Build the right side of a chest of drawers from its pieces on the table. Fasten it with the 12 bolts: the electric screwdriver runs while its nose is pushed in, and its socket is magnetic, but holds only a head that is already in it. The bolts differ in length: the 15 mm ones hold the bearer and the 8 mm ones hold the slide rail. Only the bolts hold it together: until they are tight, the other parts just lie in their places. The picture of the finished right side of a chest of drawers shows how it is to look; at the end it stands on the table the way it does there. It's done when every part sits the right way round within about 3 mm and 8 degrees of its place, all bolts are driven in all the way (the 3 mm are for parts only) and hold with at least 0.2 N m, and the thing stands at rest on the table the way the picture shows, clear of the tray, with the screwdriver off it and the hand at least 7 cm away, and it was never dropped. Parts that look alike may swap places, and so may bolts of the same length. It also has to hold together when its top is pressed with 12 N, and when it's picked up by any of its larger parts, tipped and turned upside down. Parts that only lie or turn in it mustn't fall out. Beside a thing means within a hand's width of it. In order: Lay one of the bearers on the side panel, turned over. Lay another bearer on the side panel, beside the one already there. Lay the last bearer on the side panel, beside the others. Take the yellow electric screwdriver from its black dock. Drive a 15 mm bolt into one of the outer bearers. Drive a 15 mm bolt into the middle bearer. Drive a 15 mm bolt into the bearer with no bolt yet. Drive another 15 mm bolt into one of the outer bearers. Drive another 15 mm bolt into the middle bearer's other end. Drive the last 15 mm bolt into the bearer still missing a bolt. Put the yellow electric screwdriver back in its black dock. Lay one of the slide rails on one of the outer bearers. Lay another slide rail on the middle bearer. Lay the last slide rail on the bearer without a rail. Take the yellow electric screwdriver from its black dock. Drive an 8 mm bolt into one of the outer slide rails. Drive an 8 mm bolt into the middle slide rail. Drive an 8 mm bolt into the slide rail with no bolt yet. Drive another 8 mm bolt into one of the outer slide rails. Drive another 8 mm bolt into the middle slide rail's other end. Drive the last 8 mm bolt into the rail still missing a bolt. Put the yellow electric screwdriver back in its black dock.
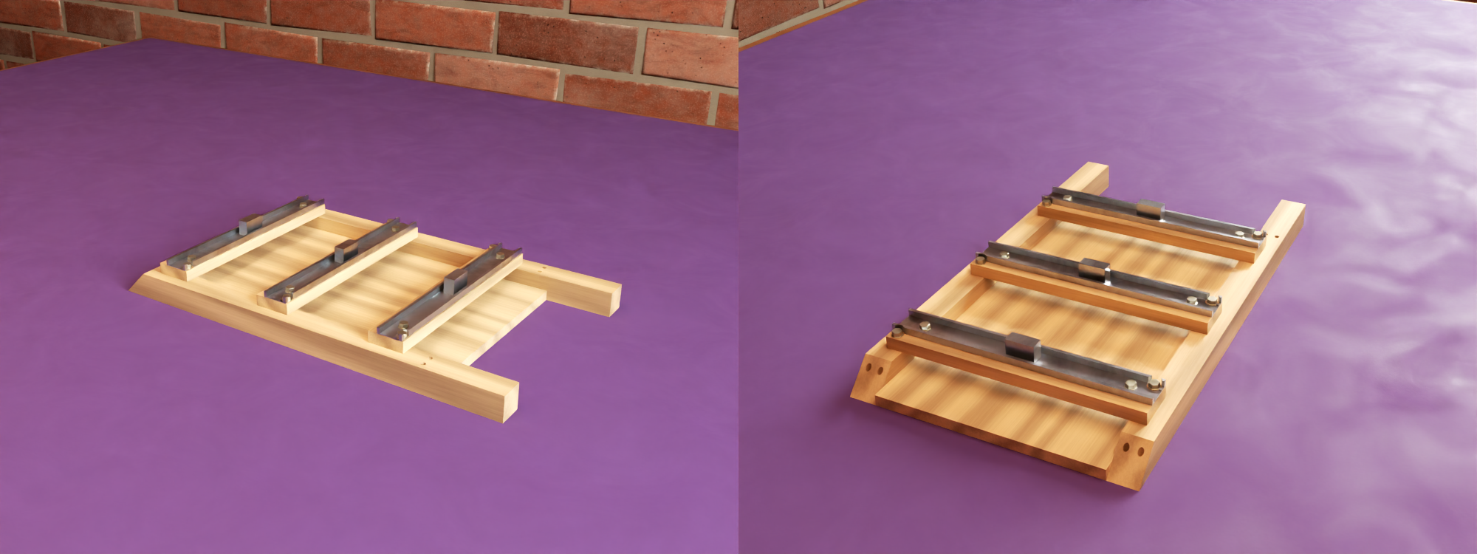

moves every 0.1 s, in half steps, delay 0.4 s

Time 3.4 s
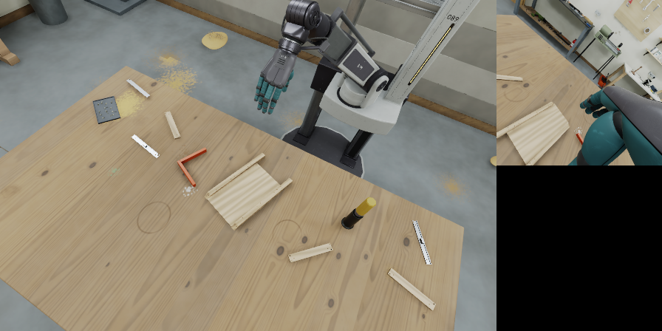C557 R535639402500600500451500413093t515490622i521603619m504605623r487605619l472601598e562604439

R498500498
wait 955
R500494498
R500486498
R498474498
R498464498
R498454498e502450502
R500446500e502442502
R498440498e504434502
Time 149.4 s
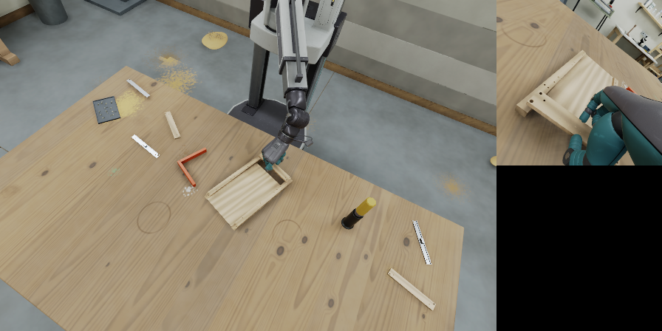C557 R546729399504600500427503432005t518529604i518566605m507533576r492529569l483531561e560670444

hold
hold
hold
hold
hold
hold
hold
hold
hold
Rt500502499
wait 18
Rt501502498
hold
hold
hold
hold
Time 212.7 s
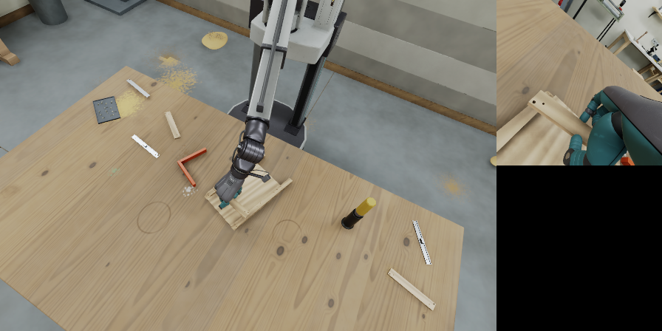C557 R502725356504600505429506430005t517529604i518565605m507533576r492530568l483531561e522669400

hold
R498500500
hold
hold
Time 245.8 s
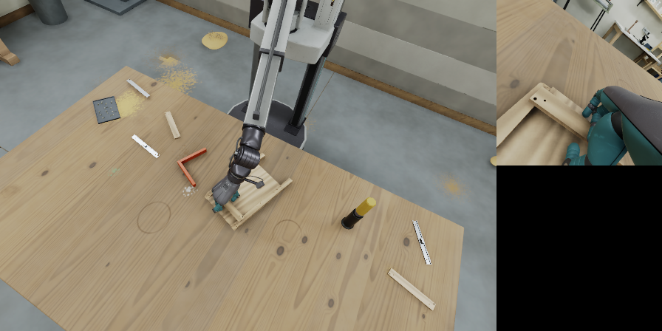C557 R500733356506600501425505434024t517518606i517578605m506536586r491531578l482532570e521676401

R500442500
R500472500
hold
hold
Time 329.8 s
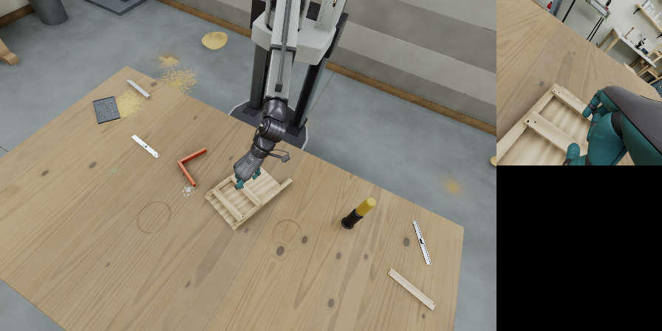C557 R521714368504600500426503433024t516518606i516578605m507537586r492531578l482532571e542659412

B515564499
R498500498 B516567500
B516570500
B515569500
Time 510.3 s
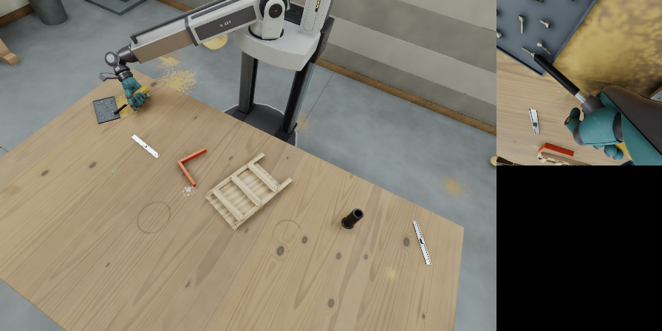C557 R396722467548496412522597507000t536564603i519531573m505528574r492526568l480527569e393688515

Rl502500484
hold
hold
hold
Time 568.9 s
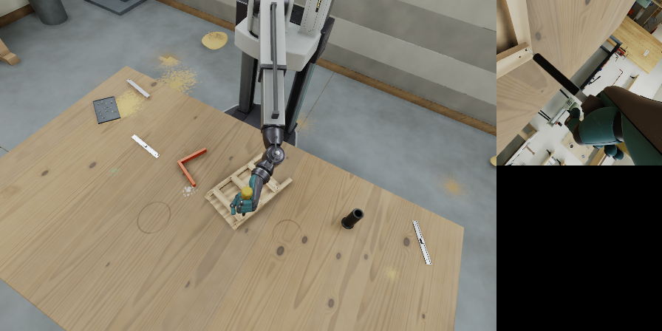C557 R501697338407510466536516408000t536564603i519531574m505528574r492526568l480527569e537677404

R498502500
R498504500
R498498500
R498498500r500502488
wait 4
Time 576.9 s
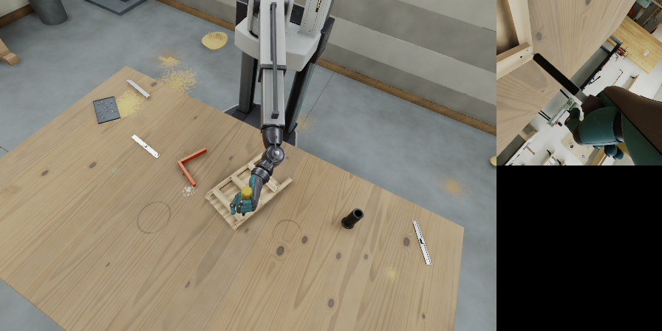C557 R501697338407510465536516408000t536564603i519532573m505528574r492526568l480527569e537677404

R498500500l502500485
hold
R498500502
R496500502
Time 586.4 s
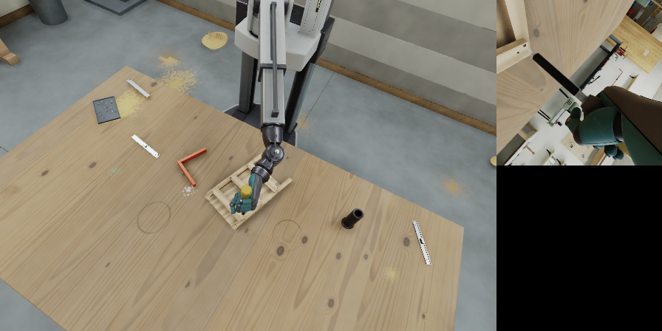C557 R501696338407510465536515408000t535564602i519531573m505528574r491526568l480527569e537675404

hold
hold
hold
hold
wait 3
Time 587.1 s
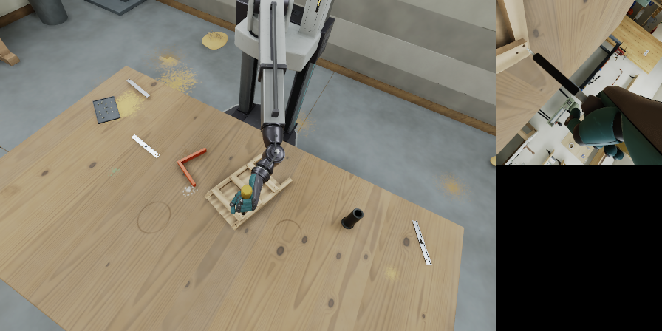C557 R501696338407510466536516408000t536564603i519531573m505528574r492526568l480527569e537675404

hold
hold
hold
hold
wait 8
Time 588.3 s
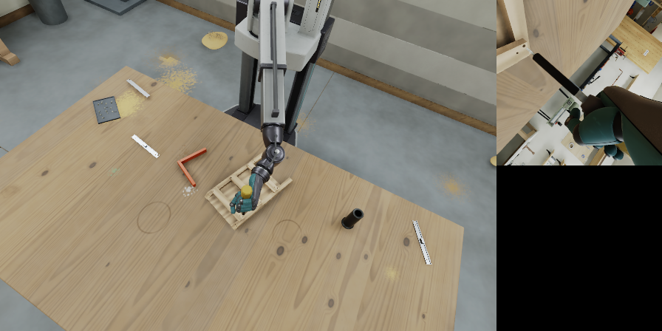C557 R501696338407510466536516408000t536564603i519531573m505528574r492526568l480527569e537675404

hold
hold
Rl503500484
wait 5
Ri502499496
hold
hold
Ri501499496
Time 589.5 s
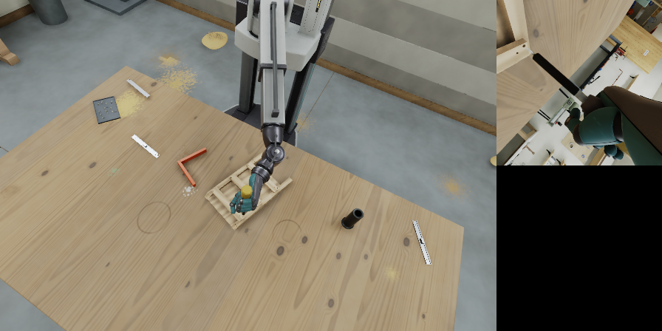C557 R501696338407510465536516408000t536564603i519531574m505528574r492526568l480527569e537675404

hold
hold
Rl502500485
hold
Ri500499496
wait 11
Rl503501484
hold
hold
hold
Rt498502499
hold
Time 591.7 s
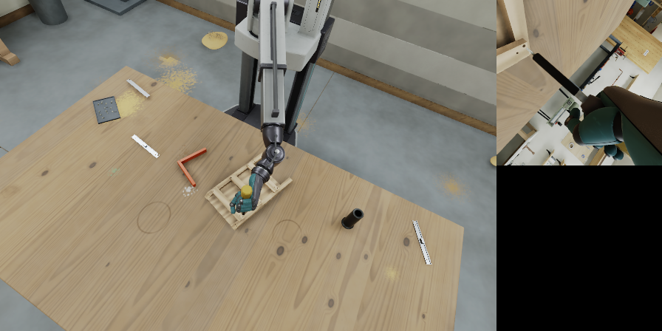C557 R501696338407510465536516408000t536564603i519531574m505528574r492526568l480527569e537675404

Rt498503498
hold
Rt498503498
Rl502500485
Rt497503498
hold
hold
Rt498503499
Ri501499496
hold
Rt498504499
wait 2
Rt498503498
Rt499501499
hold
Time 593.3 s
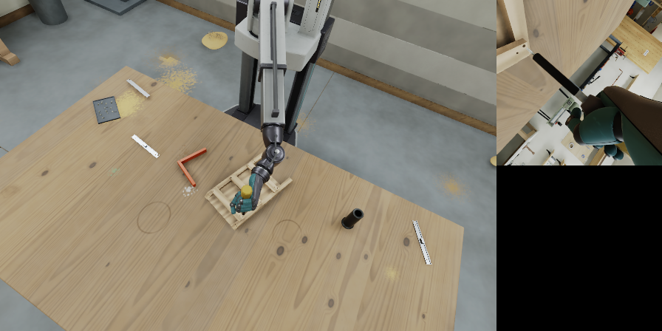C557 R501696338407510466536516408000t535564603i519532574m505528574r492526568l480527569e537675404

Ri502499496
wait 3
Rt499501499
hold
Ri501499496
hold
hold
Ri500499496
hold
hold
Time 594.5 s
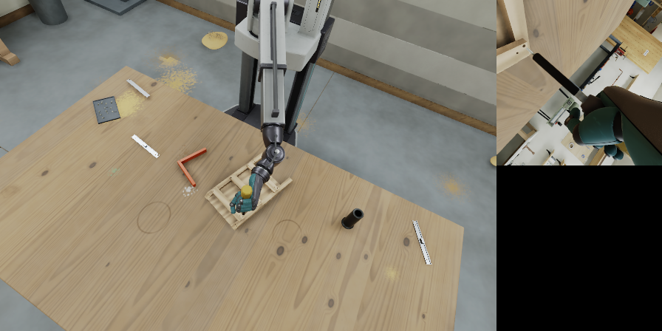C557 R501696338407510466536516408000t536564602i520531574m505528574r492526568l480527569e537675404

hold
R496500500t498502499
R496502500
R498502500t498503499
hold
R498500500t497503499
Rl503501484
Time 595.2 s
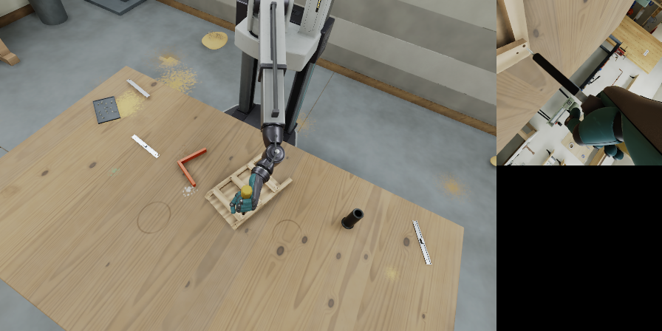C557 R501696338407510466536516408000t536564602i519531573m505528574r492526568l480527569e537676404

R498500502
Rt498503498
hold
Rt498504498
hold
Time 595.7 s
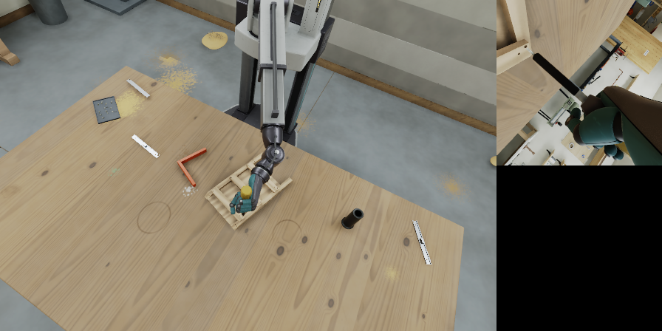C557 R501696338407510466536516408000t535564602i519531574m505528574r492526568l480527569e537676404

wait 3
Ri501499496l502500485
hold
Rt497504498
hold
Rt497504497i502499496
hold
hold
Rt498503498
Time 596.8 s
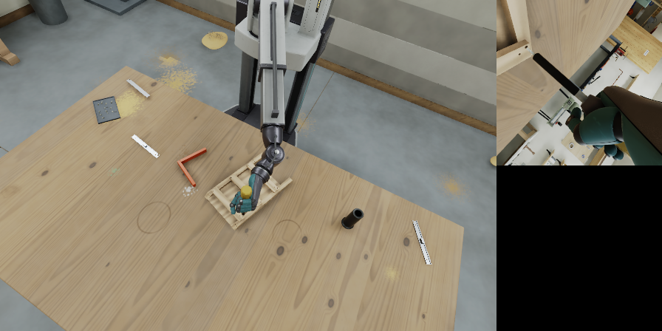C557 R501696338407510466536516408000t534566601i519532574m505528574r492526568l480527569e537676404

hold
hold
hold
Rt498503499i501499495
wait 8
Rr500502489
hold
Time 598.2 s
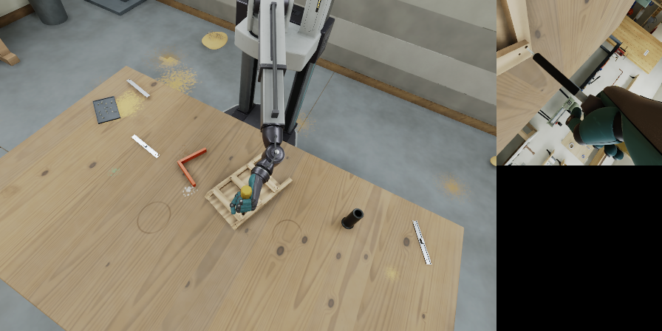C557 R501696338407510465536516408000t535565602i519532574m505528574r492526568l480527569e537676404

hold
hold
hold
hold
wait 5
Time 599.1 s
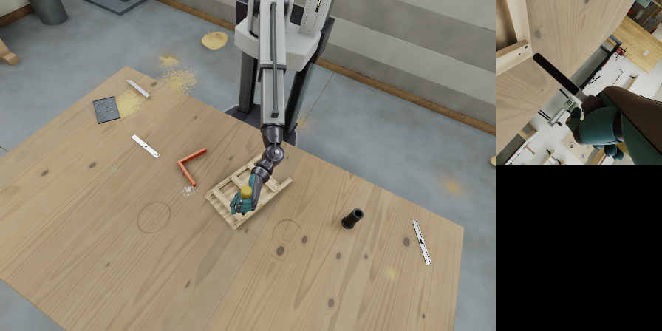C557 R501696338407510466536516408000t535565602i519532574m505528574r492526568l480527569e537676404

hold
hold
hold
hold
Rt498503498
Rl503501484
hold
hold
Rt499503498
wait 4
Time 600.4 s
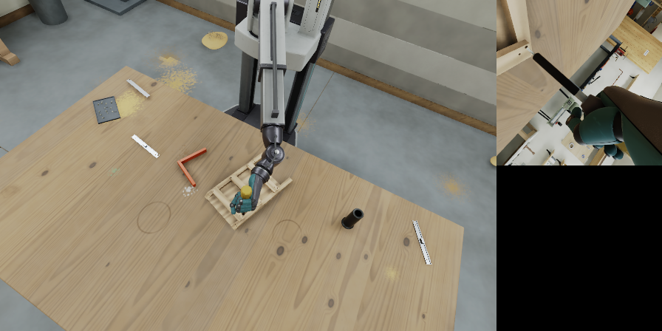C557 R501696338407510466536516408000t535566601i519532573m505528574r492526568l480527569e537676404

Ri501498496l502500485
hold
Rt499502499
Rt499501500
Rt499500500
hold
Rt499501500
hold
Ri501499495
hold
Rr499501488
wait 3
Ri501500495
hold
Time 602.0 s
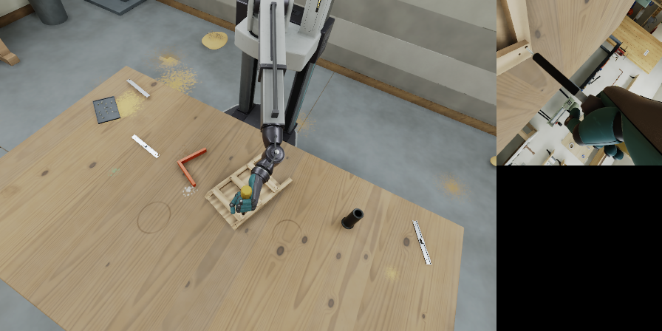C557 R501696338407510466536516408000t536564603i519531573m505528574r491526568l480527569e537676404

hold
Rt498502499
hold
Rr500502489
Rt497503499i501499496
Rt497503498
hold
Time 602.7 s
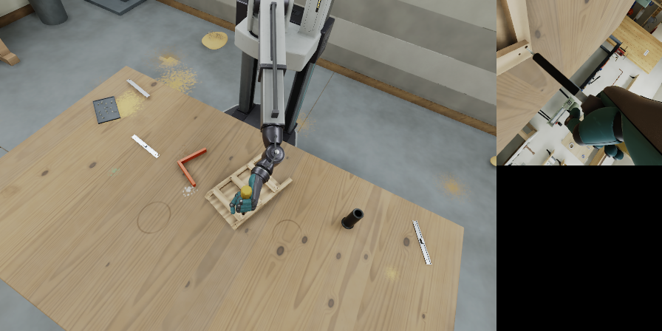C557 R501696338407510466536516408000t536564603i519531573m505528574r491526568l480527569e537676404

hold
Rt497503498
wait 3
Rt498503499
hold
hold
R498500500
hold
R498502498t497504499
R498502498
R498504500
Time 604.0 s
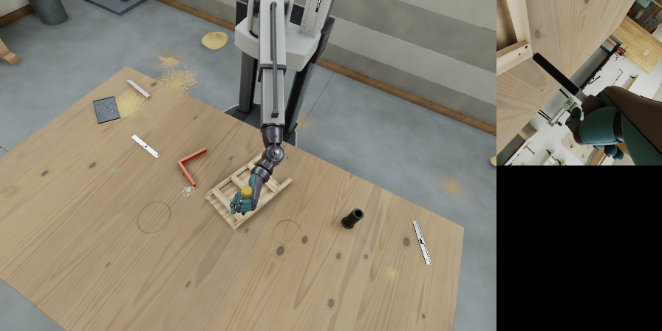C557 R501696338407510465536516408000t535565602i519531573m505528574r492526568l480527569e537676404

R498504502
R498504500
R498498500t498503498
Rt499501499
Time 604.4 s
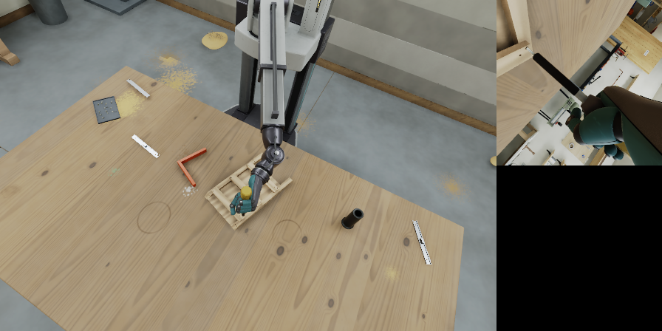C557 R501697338407510466536516408000t534565603i519532574m505528574r492526568l480527569e537677404

hold
Rt499502498
hold
hold
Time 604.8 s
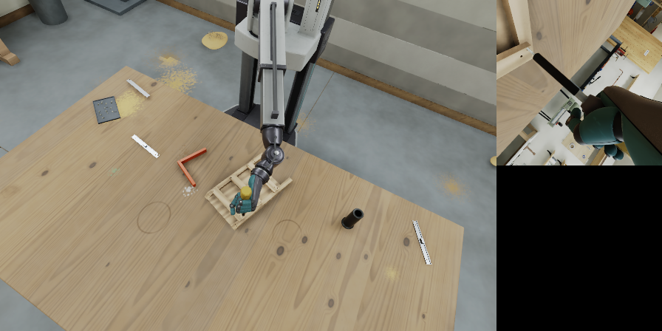C557 R501697338407510466536516408000t535564603i519532574m505528574r492526568l480527569e537677404

hold
hold
Rt498503499
hold
hold
Rt497503498
Rl503501484
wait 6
Rl502500484
Ri500499495
Rt497503499
hold
hold
Ri501499496
hold
Ri502499496
Rt498503499
hold
hold
Rt499504498
hold
hold
Rt498504497
hold
hold
Rr500502489
hold
Rt497503498
hold
hold
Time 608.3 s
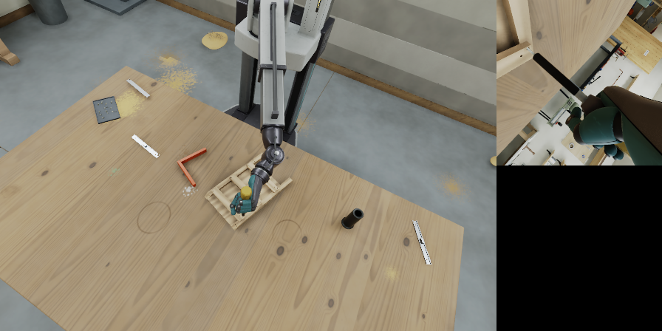C557 R501697338407510466536516408000t535565602i519531574m505528574r492526568l480527568e537677404

hold
hold
hold
Rt498502499i501498495
hold
hold
hold
Rt499503499
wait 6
Ri501499495
hold
hold
hold
hold
hold
Rt499504498
hold
Rr499502489
hold
Rt498503497l503501485
hold
hold
hold
hold
Rt499502499r500502489
Rl502500485
Rt499502500i501499496
R500496502
hold
hold
R498500500
hold
hold
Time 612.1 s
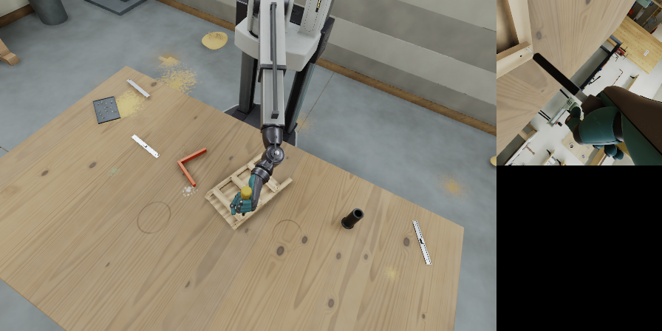C557 R501697338407510465536516408000t536565602i519531573m505528574r492526568l480527569e537677404

R498500502
hold
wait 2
R500500498
hold
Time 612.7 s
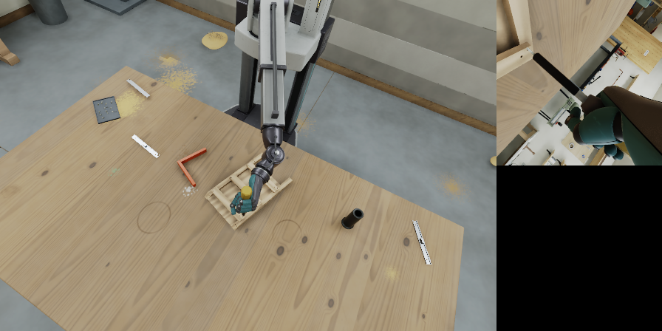C557 R501697338407510465536516408000t536565602i519531573m505528574r492526568l480527569e537677404

R500502498
R498504500
R498498500
Rt498504498
hold
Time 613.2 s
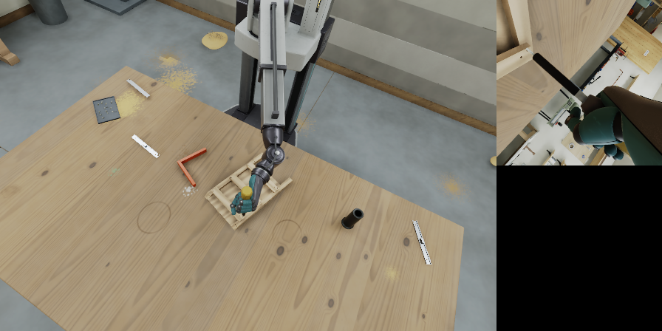C557 R501697338407510465536516408000t536565602i519531573m505528574r492526568l480527569e537677404

hold
hold
hold
hold
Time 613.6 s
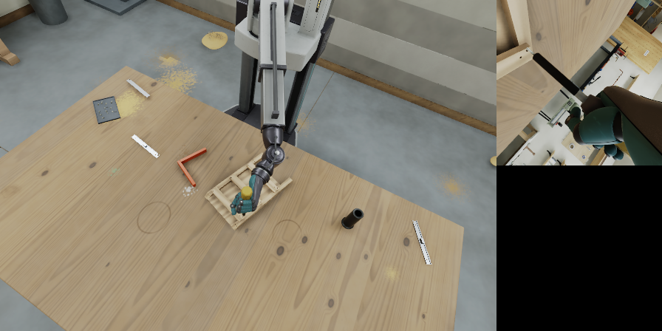C557 R501697338407510465536516408000t536565602i519531574m505528574r492526568l480527569e537677404

hold
hold
hold
Rt498503498
hold
hold
hold
hold
hold
hold
hold
Rt499502499
Rl503501484
hold
hold
hold
hold
hold
Rt498502499
hold
Rl502500485
hold
hold
hold
hold
hold
hold
hold
Ri500500496
hold
hold
Ri501499496
hold
hold
Rr499502488
hold
Rt499503499
hold
hold
hold
Rr500502488
hold
Rt499503498
hold
Ri501498496
Rt498503498
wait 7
Rt498502498
hold
hold
hold
Ri501499496
hold
Rt499502500
hold
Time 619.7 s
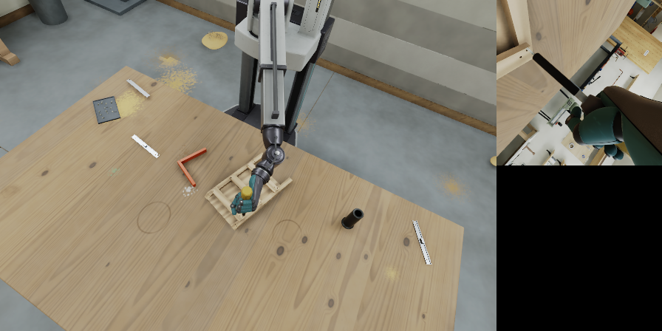C557 R501697338407510465536516408000t536565602i519532574m505528574r492526568l480527569e537677404

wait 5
Ri501500496
hold
Rt499503498
Rr500502489
R496496502
R496498500
Rt498503499
R498500500
hold
R498498502
Ri500499496
R496500502
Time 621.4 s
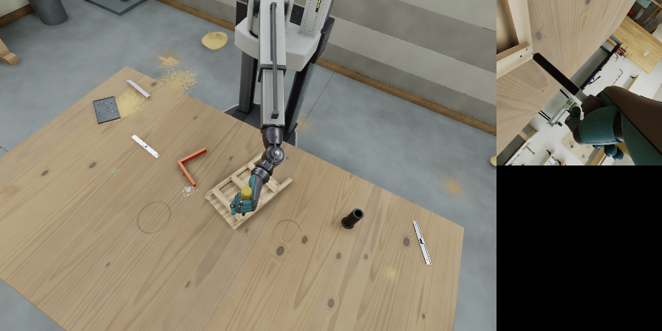C557 R501697338407510466536516408000t536565602i519532574m505528574r492526568l480527569e537677404

R496500500
hold
R498500500
R500502500i501498496
R500504500l503501484
R498498500
R498498500
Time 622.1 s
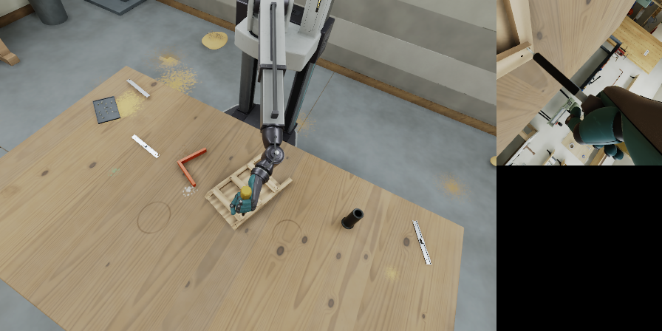C557 R501697338407510466536515408000t536565602i519532574m505528574r492526568l480527569e537677404

hold
hold
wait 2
Rl502500485
Rt498502498
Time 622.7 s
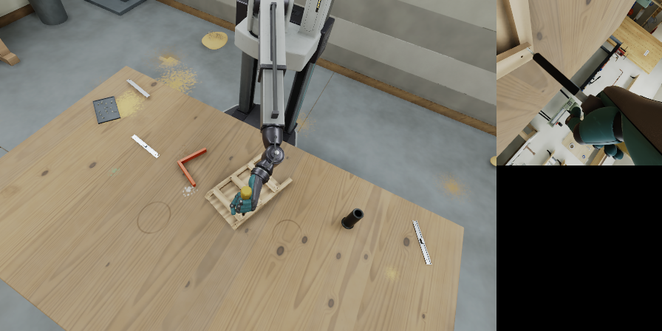C557 R501697338407510465536516408000t536565602i519531574m505528574r492526568l480527569e537677404

hold
hold
hold
hold
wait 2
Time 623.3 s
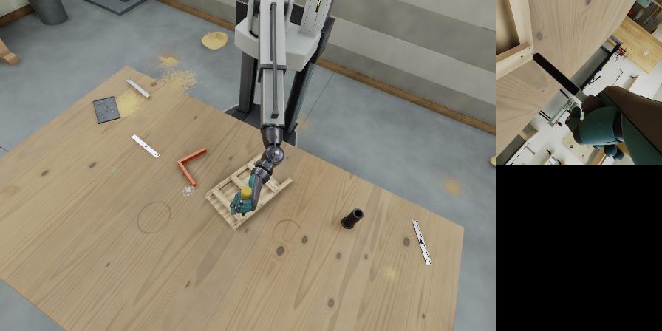C557 R501697338407510466536515408000t535565601i519531574m505528574r492526568l480527569e537677404

Ri501499495r499502488
hold
hold
hold
Rt499502500
hold
hold
Rt499503499
hold
hold
hold
Rr500502488
Rt498504498
Ri501500496
Rt498504497
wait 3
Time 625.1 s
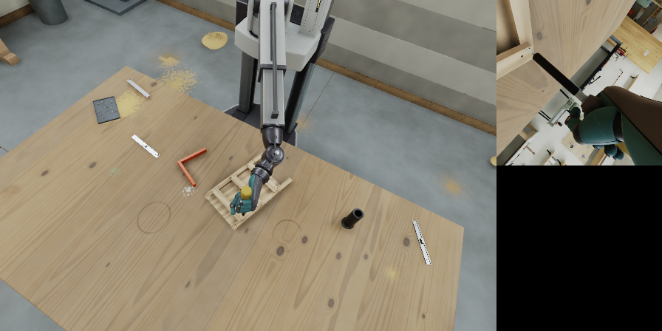C557 R501697338407510466536516408000t536565602i519531573m505528574r492526568l480527569e537677404

hold
Rt499502499
Ri501499496
hold
hold
hold
Rt498502499
Ri501498496
Rl503501484
hold
hold
hold
hold
hold
hold
Rr500502489
Rl502500485
hold
hold
hold
hold
Ri501499496
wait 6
Rt498502499
hold
hold
hold
hold
hold
Rt499502499
Ri500500495
hold
hold
hold
Ri501499496
hold
hold
Rt498503499
R498492500
R498486500
R498488500
R498494502
Rr499501488
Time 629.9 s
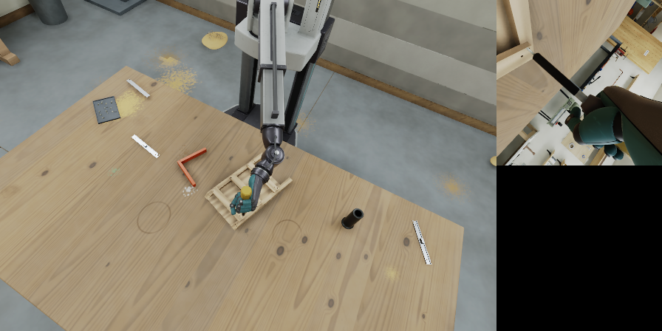C557 R501697338407510466536516408000t536565602i519532573m505528574r492526568l480527569e537677404

R498498500
hold
Rl503501484
hold
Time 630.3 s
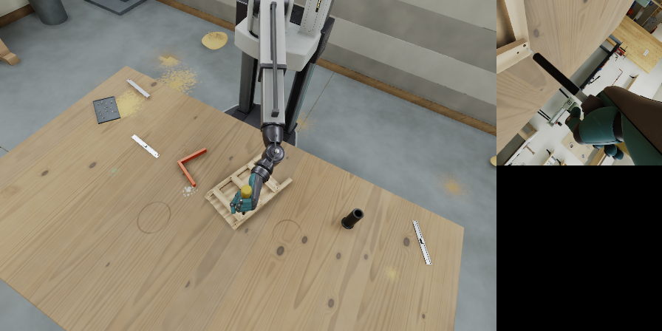C557 R501695338407510465536515408000t536565602i519532573m505528574r491526568l480527569e537675405

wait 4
Rr500502489
Rl502500484
hold
hold
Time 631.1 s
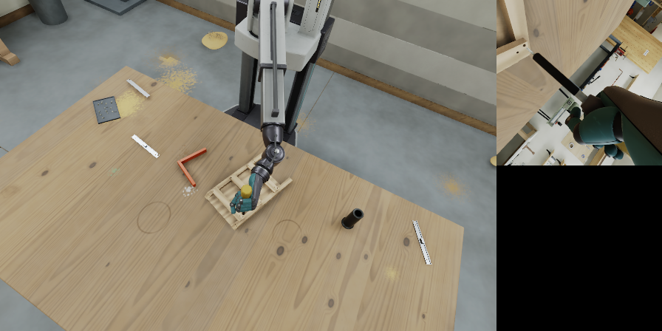C557 R501695338407510466536516408000t536565602i519532573m505528574r492526568l480527569e537675404

hold
hold
hold
hold
Ri501498496
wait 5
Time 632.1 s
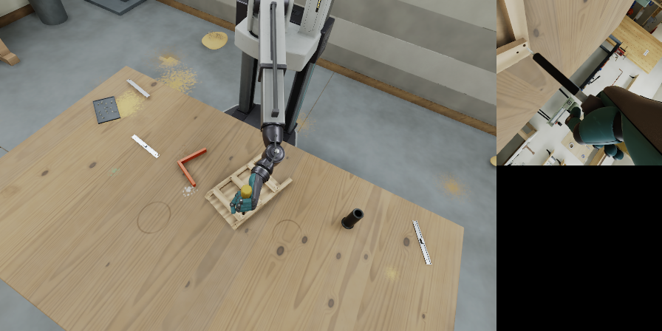C557 R501695338407510465536516408000t536565602i519531574m505528574r492526568l480527568e537675404

hold
Ri501499496
hold
Rt499503498
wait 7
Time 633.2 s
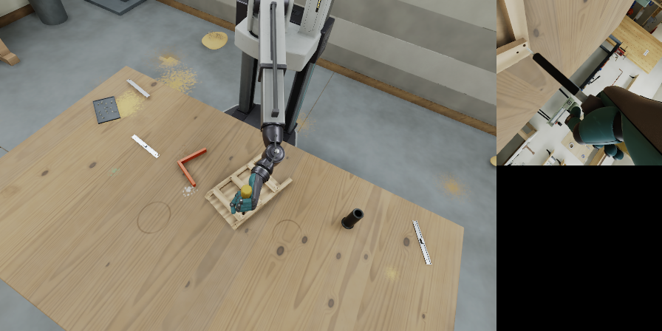C557 R501695338407510466536516408000t536565602i519531574m505528574r492526568l480527568e537675404

hold
hold
hold
hold
Rt498502499
Rr500502489
Ri501500496
Rl503501485
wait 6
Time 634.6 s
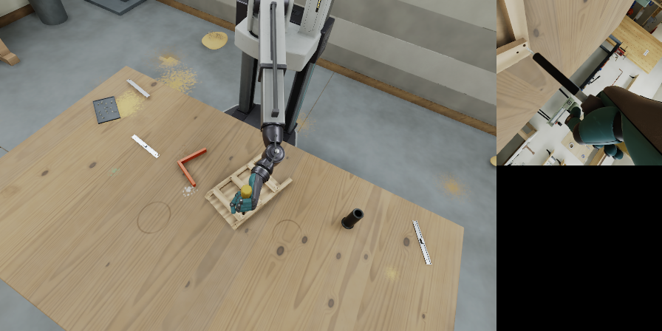C557 R501695338407510466536516408000t536565602i519532573m505528574r492526568l480528569e537675404

hold
Ri501499496
hold
Rl502500485
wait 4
Rt498503498
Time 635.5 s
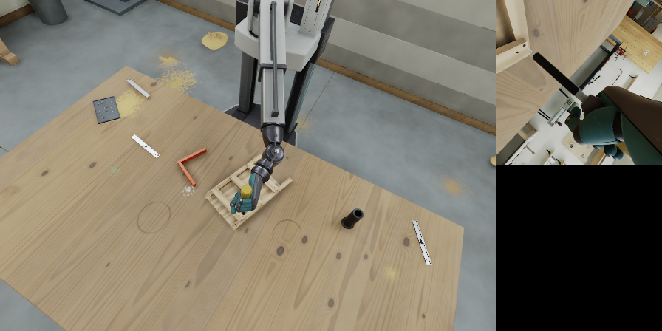C557 R501695338407510466536516408000t536565601i519532573m505528574r492526568l480527569e537675404

hold
Ri501498497
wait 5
Rt498502499i500499496
hold
Rr499501489
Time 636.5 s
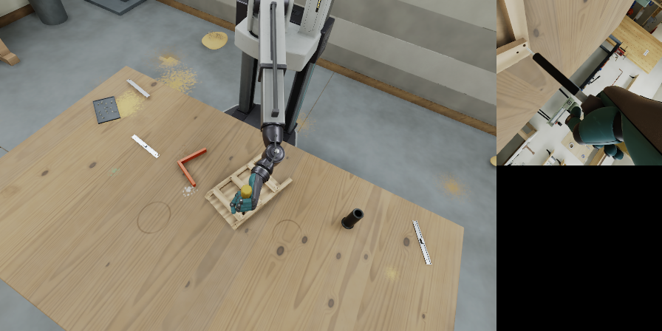C557 R501695338407510466536516408000t536565601i519531574m505528574r492526568l480527569e537675404

hold
Rt499503499
Ri501499496
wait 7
Rr500502488
hold
hold
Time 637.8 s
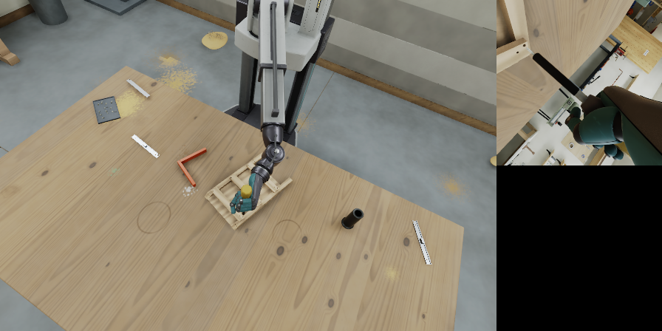C557 R501695338407510466536516408000t536565602i519531574m505528574r491526568l480527569e537675404

hold
hold
hold
Ri501500496
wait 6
Ri501499496
hold
Rl502500484
hold
hold
hold
Ri501498496
hold
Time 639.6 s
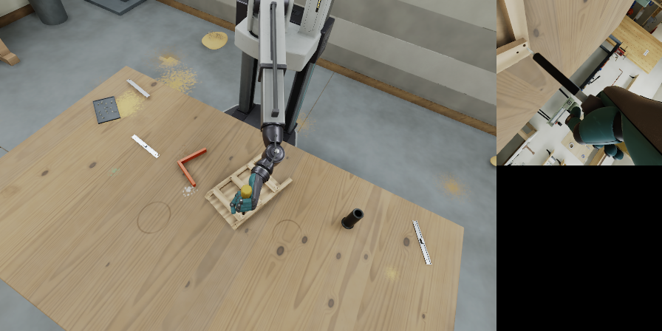C557 R501695338407510466536516408000t536565602i519532574m505528574r492526568l480527568e537675404

hold
hold
hold
hold
Rt498502499l503501484
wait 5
Rt498503498
Ri501499496
hold
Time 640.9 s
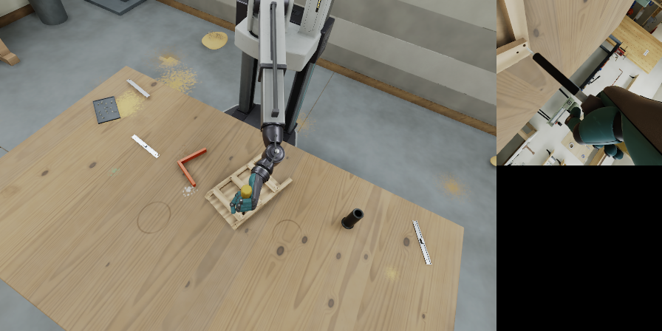C557 R501695338407510466536516408000t536565602i519531574m505528574r492526568l480527569e537675404

hold
Rl502500484
hold
hold
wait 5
